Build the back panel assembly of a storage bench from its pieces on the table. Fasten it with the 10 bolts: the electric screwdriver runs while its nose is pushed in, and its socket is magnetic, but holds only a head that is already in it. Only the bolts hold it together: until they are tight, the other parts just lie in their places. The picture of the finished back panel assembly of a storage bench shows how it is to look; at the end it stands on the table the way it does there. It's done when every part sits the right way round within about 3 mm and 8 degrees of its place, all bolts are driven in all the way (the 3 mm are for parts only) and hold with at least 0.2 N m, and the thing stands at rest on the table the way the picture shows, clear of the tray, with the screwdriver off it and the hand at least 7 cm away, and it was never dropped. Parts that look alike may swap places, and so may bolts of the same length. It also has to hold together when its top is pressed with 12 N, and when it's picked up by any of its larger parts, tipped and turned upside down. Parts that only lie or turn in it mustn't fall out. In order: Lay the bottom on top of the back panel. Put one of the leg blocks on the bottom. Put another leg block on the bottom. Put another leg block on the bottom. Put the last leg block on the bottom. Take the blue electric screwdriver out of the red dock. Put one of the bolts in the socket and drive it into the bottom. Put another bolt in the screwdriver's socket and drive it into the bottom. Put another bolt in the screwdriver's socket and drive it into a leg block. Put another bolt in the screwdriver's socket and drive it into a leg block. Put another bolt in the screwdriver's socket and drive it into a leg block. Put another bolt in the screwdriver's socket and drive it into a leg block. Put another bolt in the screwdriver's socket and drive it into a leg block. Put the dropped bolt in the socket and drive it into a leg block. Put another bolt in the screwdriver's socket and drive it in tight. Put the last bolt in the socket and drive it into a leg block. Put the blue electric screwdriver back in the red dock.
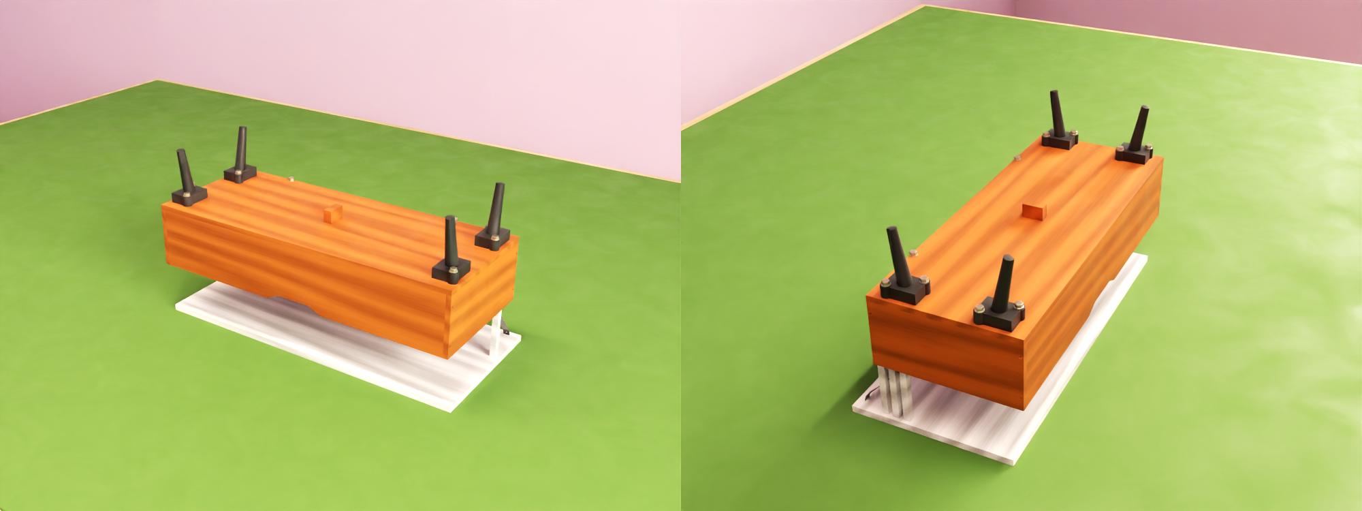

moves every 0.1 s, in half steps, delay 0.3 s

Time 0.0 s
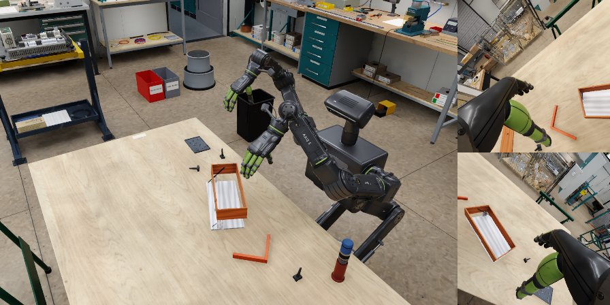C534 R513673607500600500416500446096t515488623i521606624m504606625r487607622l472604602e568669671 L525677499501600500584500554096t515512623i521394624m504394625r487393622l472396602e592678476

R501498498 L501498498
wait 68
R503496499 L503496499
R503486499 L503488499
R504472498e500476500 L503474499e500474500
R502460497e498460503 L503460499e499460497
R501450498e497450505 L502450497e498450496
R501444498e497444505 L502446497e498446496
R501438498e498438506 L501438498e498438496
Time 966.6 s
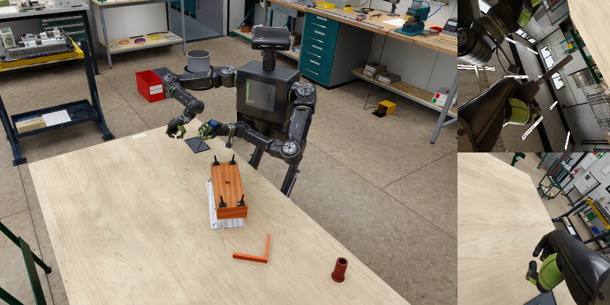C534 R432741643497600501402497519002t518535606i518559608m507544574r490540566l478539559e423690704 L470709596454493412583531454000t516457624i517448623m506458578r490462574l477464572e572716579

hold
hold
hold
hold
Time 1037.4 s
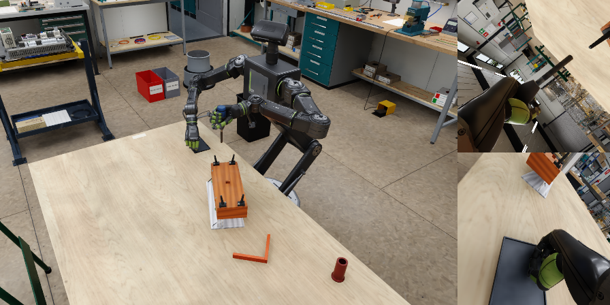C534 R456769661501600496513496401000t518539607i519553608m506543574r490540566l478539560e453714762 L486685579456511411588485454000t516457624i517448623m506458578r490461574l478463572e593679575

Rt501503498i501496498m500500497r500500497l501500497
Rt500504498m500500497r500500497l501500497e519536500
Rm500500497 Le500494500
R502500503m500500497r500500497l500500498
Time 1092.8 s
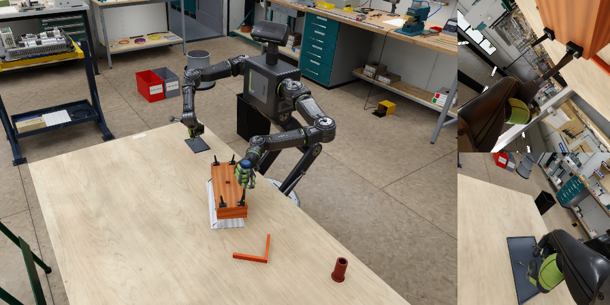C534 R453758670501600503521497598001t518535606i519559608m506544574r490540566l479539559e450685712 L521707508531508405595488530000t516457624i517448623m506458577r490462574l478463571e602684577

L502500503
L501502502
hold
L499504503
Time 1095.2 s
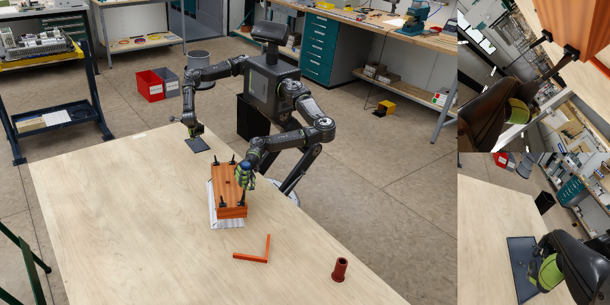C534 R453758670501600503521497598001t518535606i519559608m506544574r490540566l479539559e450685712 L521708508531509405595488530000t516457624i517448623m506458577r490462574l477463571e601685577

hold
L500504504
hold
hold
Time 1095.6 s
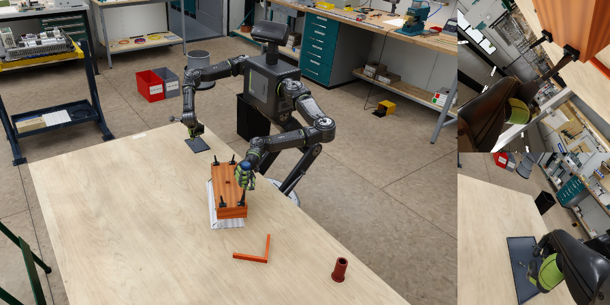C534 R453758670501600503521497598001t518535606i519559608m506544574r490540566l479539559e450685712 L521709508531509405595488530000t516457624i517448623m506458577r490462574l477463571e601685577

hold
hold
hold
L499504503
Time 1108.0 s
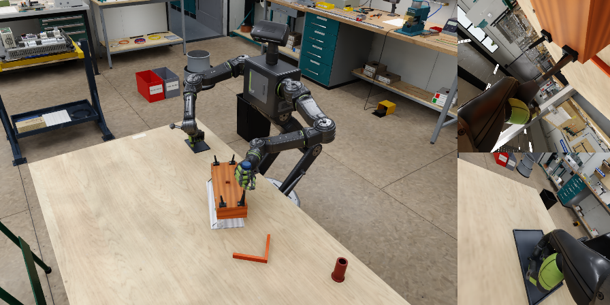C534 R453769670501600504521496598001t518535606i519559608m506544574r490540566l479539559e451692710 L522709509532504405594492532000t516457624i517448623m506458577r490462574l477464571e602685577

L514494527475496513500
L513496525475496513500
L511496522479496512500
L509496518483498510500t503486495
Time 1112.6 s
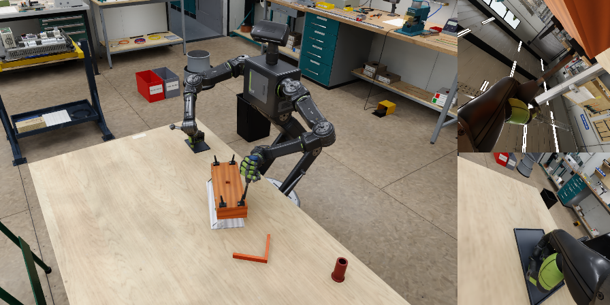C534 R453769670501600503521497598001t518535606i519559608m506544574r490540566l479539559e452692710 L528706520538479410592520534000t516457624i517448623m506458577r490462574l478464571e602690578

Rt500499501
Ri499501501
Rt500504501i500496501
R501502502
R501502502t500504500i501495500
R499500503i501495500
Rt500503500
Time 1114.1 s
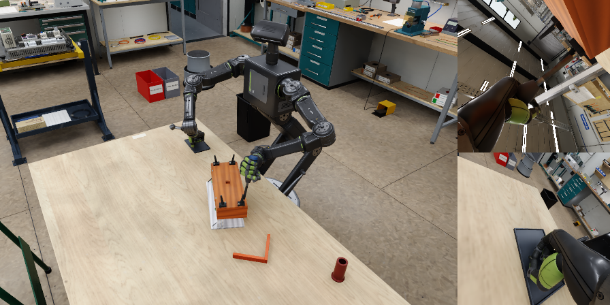C534 R453769670501600503521496598000t518539605i519552607m507544572r490540564l479539558e452693710 L528706520538479410592520534000t516457624i517448623m506458577r490462574l478464571e602690578

Rt501503499m500500497r500500497l500500498
Ri500496498m500500497l500500498
Ri500497498m500500497r500501498
Rl500501499
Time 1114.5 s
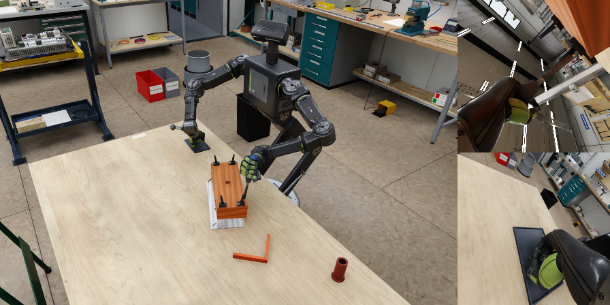C534 R454769669502600503521497598000t517540605i520552608m507544568r490540561l479540555e453702713 L528705520538479410592520534000t516457624i517448623m506458577r490462574l478464571e602689578

Rr499502499
hold
Ri501497498m500500501
hold
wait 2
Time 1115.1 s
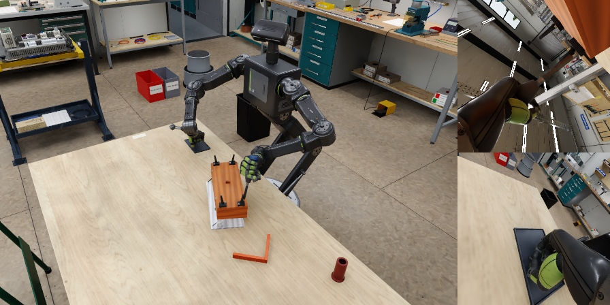C534 R453769670501600503521497598000t517540605i519552607m507544565r490542558l479541552e453703713 L528706520538479410592520534000t516457624i517448623m506458577r490462574l478464571e602689578

hold
hold
Rt501502500
hold
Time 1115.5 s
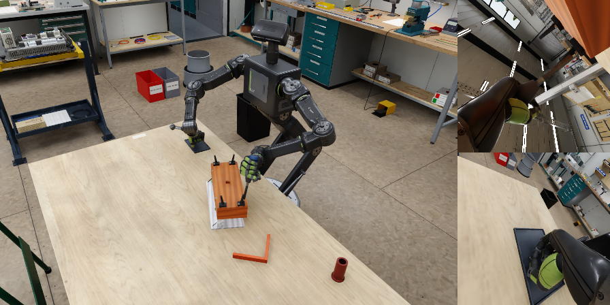C534 R453769670501600503521497598000t517540605i520552607m507544566r490542558l479541552e453703713 L528706520538479410592520534000t516457624i517448623m506458577r490462574l478464571e602689578

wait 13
R500496504i500496498 L501488502
R500482504e493482497 L499468503
R499472503502496503500e490464492 L496450512501504502500
R499472503503486510500t501503499e493460485 L488442531502514503500
R499476503505476516500e497458480 L476446550502522503500
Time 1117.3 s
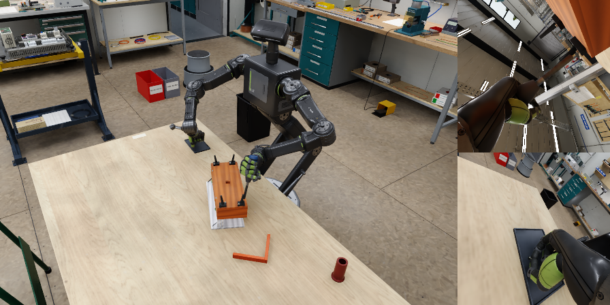C534 R453769670501600503521496598000t518539606i519552608m507544566r490542558l479541552e453703714 L528704520538479410592520534000t516457624i517448623m506458577r490462574l478464571e602689578

R499480503505470520500e502450476 L464454564502528503500
R498484504506466522500e504446472 L458466573505530504500
R496486505505466523500e506454475 L456474574505532504500
R499488505503466524500 L456482574504532502500
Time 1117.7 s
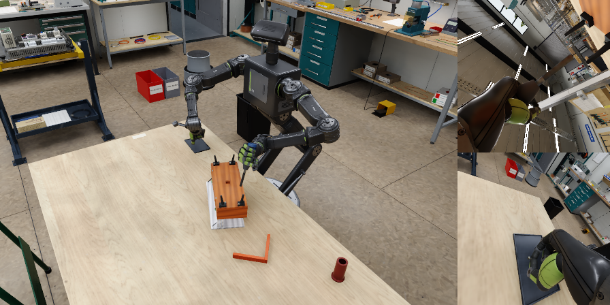C534 R453764670491599506508495600000t518539606i519552608m507544566r490542558l479541552e451694711 L523694527527481406595521522000t516457624i517448623m506458577r490462574l478464571e606686578

R498486504500466523500 L459486574504532502500
R496490505500466523500 L455492576507532503500
R496488505498466524500 L456488574505532504500
R496488505497464525500 L455490572504532502500
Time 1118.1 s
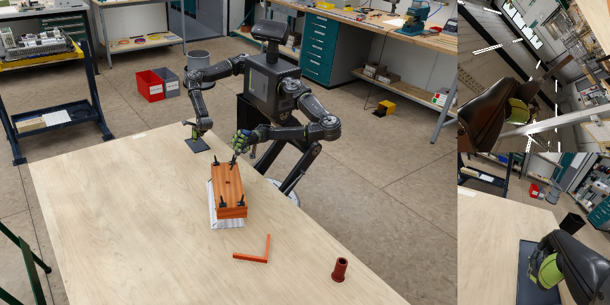C534 R451761670472596504483491598000t518539606i519552608m507544566r490542558l479541552e452685707 L512689543504484401597523500000t516457624i517448623m506458577r490462574l478464571e608683579

R494488506494466525500 L452494571505532501500
R494488506493466523500 L452496571505532501500
R494490506492466521500 L450498572505532501500
R493490504490466522500i501496497 L450500572505530501500
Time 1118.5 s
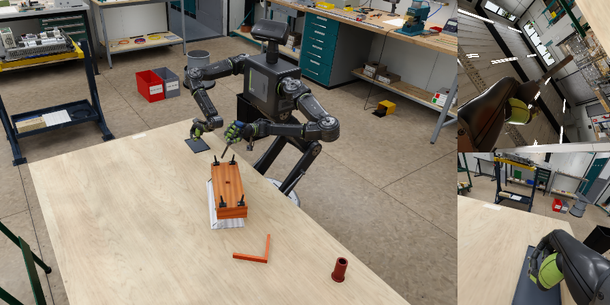C534 R449758670455589492459487590000t518539606i519552608m507544566r490542558l479541552e452681706 L501688559480487403594525477000t516457624i517448623m506458577r490462574l478464571e606684578

R493490504487466522500 L448498576504530500500e462508491
R495490503486466520500 L448498576504530500500
R493490504486466520500 L447500574504530500500
R492488502485466518500e496494509 L448502572504530500500
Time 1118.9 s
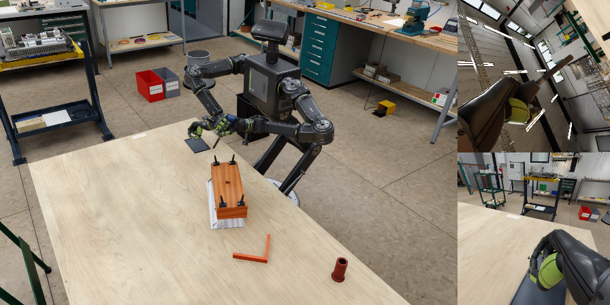C534 R447756670445579473439484578000t518539606i519552608m507544566r490542558l479541552e452678706 L489689575458490410586527457000t516457624i517448623m506458577r490462574l478464571e600687577

R492490502483466518500e487506522 L449504571506528499500e453510496
R492490502483464518500e482518536 L449504573506528499500
R492490502482464516500e480518545 L447504574504528500500e449508501
R493494504481466514500e478522553 L449514573505528497500
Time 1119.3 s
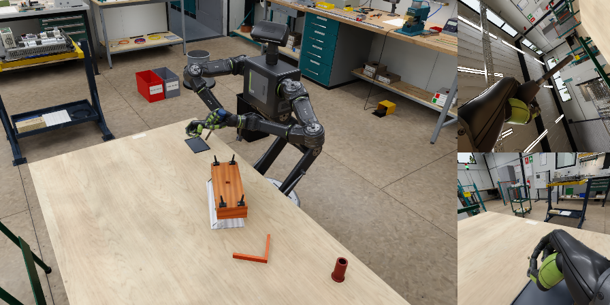C534 R446754669445567450423482561000t518539606i519552608m507544566r490542558l479541552e451676708 L476690591439493421574529439000t516457624i517448623m506458577r490462574l478464571e591691575

R491488501478466514500e476526573 L450508572504528500500
R493492500477464512500e476536592 L449518573504528500500
R492488498476464510500t500503499e481532596 L449512573504528500500
R492490498477464509500e486526593 L449516573505528497500
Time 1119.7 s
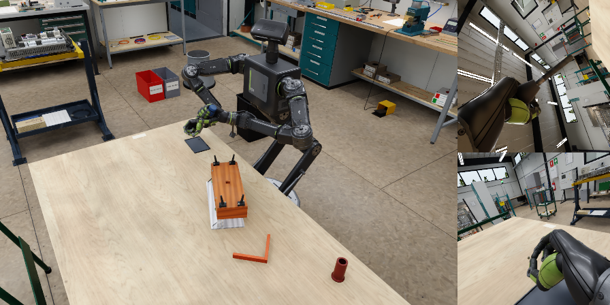C534 R444751668454552428411480542000t518539606i519552608m507544566r490542558l479541552e447679717 L464692607423496436560531426000t516457624i517448623m506458577r490462574l478464571e579693575

R492488498476464507500e494518583 L451516574503526498500
R491486496475466506500e499510571 L451518574503524498500
R492486495477468505500e501506556 L450524575502524496500
R497488495480470503500e501506544 L452530571502522496500
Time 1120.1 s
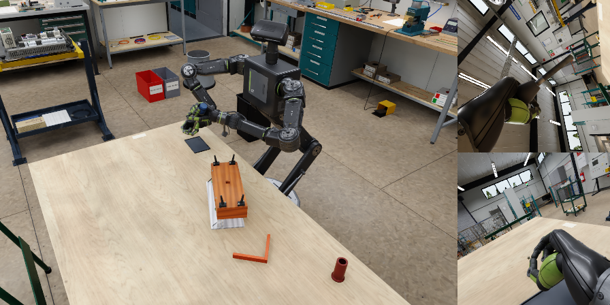C534 R443748667476533409404478518000t518540606i519552608m507544566r490542558l479541552e443687742 L450697626411497455542533415000t516457624i517448623m506458577r490462574l478464571e563700579

R499484494485478502500e502504538 L461530559503518498500
R500480493491486501500e504504533 L473532544503512498500
R502478492496492500500 L485526530502506499500
R506484494e501500513 L496522516
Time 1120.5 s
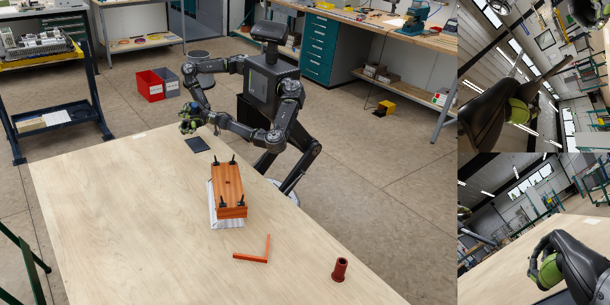C534 R442746665494520402403478501000t518540606i519552608m507544566r490542558l479541552e443688750 L440703640405499468530534411000t516457624i517448623m506458577r490462574l478464571e553704584

R504486495 L500506504
hold
hold
hold
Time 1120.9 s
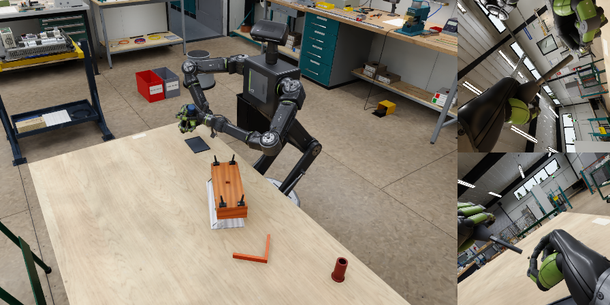C534 R443742664499517401403477497000t518540606i519552608m507544566r490542558l479541552e443688755 L436709646404500472526535410000t516457624i517448623m506458577r490462574l478464571e548711589

L503496501499500498500
R503498501
hold
hold
hold
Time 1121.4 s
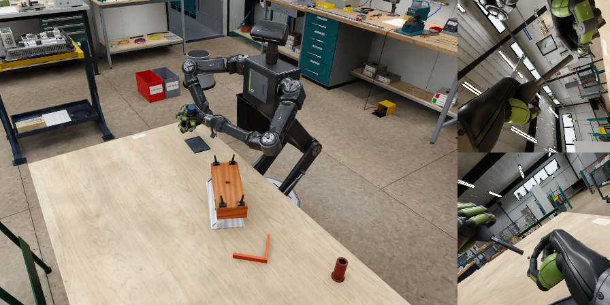C534 R442742664499517401403477497000t518540606i519552608m507544566r490542558l479541552e443688755 L436709646404500472526534410000t516457624i517448623m506458577r490462574l478464571e548711589

hold
hold
hold
hold
hold
Lt501486494
hold
hold
Lt502486495
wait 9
R502494499
R500490500e503502512
R500486500
R503488501e504506514
R503492498
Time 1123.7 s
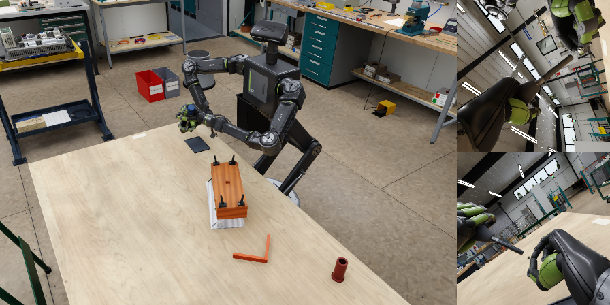C534 R442742663499517401403477497000t518540606i519552608m507544566r490542558l479541552e443688755 L436709646404500472526534410000t515457624i517448623m506458577r490462574l478464571e548711589

hold
hold
hold
R503496501
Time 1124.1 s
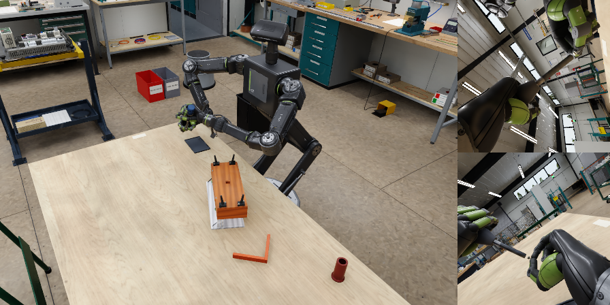C534 R442740663499517401403477497000t518540606i519552608m507544566r490542558l479541552e444689759 L436709647404500472526534410000t515457624i517448623m506458577r490462574l478464571e548711589

hold
Lt503485494
hold
Rt499502500
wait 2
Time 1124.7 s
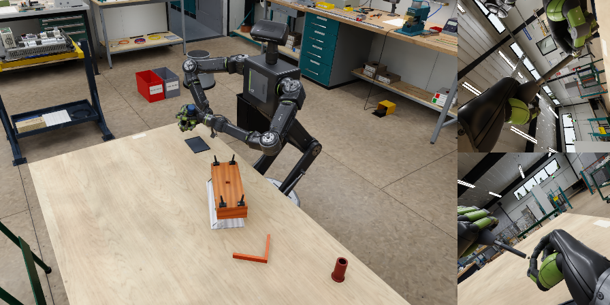C534 R442739663499517401403477497000t518540606i519552608m507544566r490542558l479541552e444688759 L436709646404500472526534410000t516457624i517448623m506458577r490462574l478464571e548711589

Rt500502499
hold
hold
hold
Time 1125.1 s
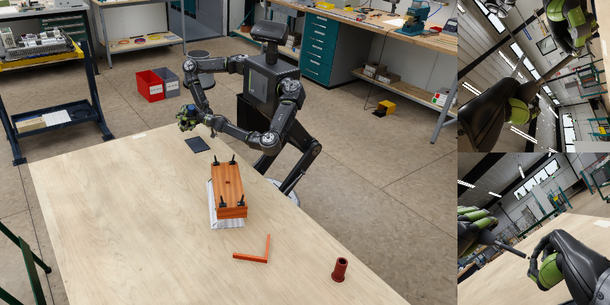C534 R442739663499517401403477497000t518540606i519552608m507544566r490542558l479541552e444688759 L436709646404500472526534410000t516457624i517448623m506458577r490462574l478464571e548711589

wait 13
Rm500500501r500500502l500500501
R503496498m500500502l500500502e503510505
Rm500500503r500499503l500499503
R503494498e505512511
Rm500500502r500499502
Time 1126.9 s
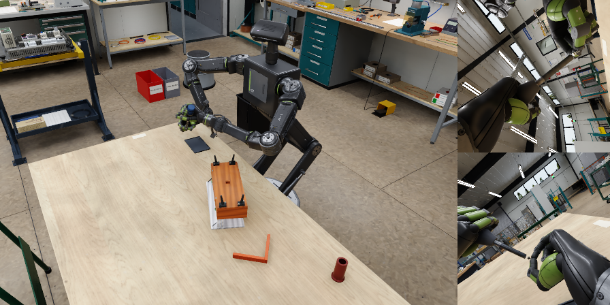C534 R442739663499517401403477497000t518540606i519552608m507544566r490542559l479541553e444688759 L436709646404500472526534410000t516457624i517448623m506458577r490462574l478464571e548711589

R503496498e505510511
R503494498
R502494499e505510509
R503494498
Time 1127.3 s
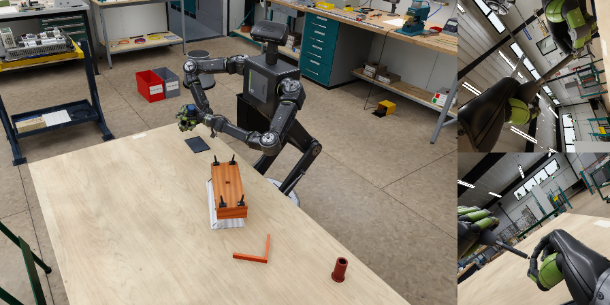C534 R443739663499517401403477497000t518540606i519552608m507544569r490541562l478540556e445691762 L436709646404500472526534410000t516457624i517448623m506458577r490462574l478464571e548711589

R504492500503502498500
R503490498507504496500
R505490497509506495500
R505488497510504497500
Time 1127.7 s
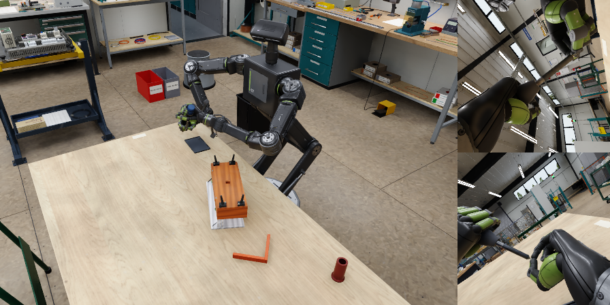C534 R443738662499517402403478497000t518540606i519552608m507544569r490541562l478540556e445692763 L436709646404500472526534410000t516457624i517448623m506458577r490462574l478464571e548711589

R504486495510504497500
R506484494t501503499i501495496
R505484492t501504499i501494496
R504488495500500500500t501505498m500500499r500500499
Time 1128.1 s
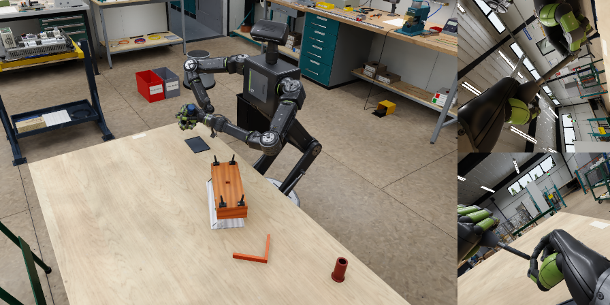C534 R443737662496525403402482500000t517539606i519552608m507544569r490541562l478540556e445689764 L436709646404500472526534410000t516457624i517448623m506458577r490462574l477464571e548710589

R506488494i501493495l501501499
Rt502506497i502492494r500501498 L502504503500500500500
Rm500500499
Rt501504498i501493495l500500499
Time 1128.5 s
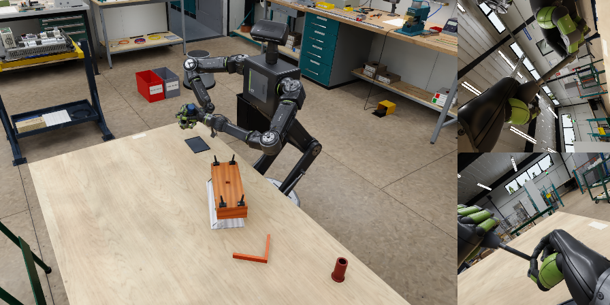C534 R443736662495526404402483500000t517539606i519552608m507544569r490541561l478540556e445688763 L436708646404501473526534410000t516457624i517448623m506458577r490462574l477464571e548710589

Rt501503499i501494496
Rt501502500i501495497m500500501r500500501l500499501
hold
Ri501495496
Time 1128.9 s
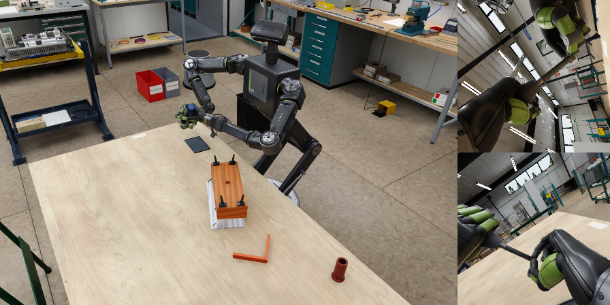C534 R443736662495526404401483500000t517540606i519552608m507544568r490542560l479540554e445688763 L436708646404501473526534410000t516457624i517448623m506458577r490462574l477464571e548710588

Rt501504499i501494496
Rt501504498
Rt501507496
Ri501495498r500500499
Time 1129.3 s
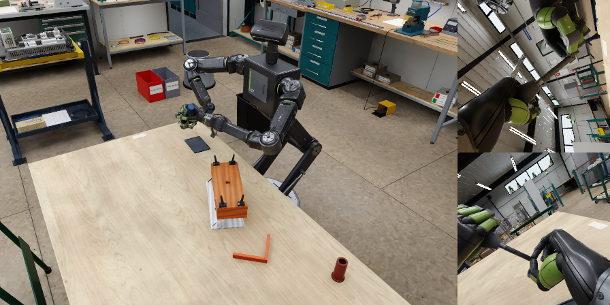C534 R443736662495526404401483500000t517539607i519552608m507544569r490542561l479540555e445688763 L436708646404501473526534410000t516457624i517448623m506458577r490462574l477464571e548710588

Rt501507496m500500499l500501499
Ri501494497
Rt501507496i501493496r500500499
Rt501508496m500500499
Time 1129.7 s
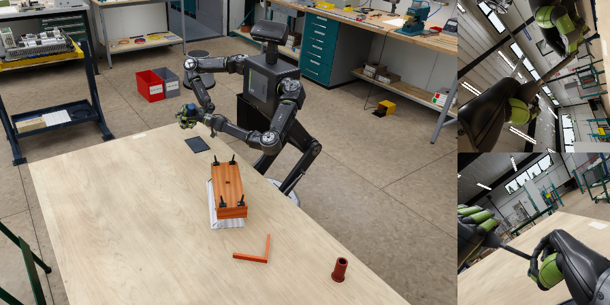C534 R443736662495526404401483500000t517541606i519551607m507544569r490541561l479540555e445688763 L436708646404501473526534410000t516457624i517448623m506458577r490462574l477464571e548710588

Rt501509495i501492495m500500498r500500499l500500499
Rt501509495r500500499
Rt503509495i499493496r500501498
Rt503510495i500491495l501500499
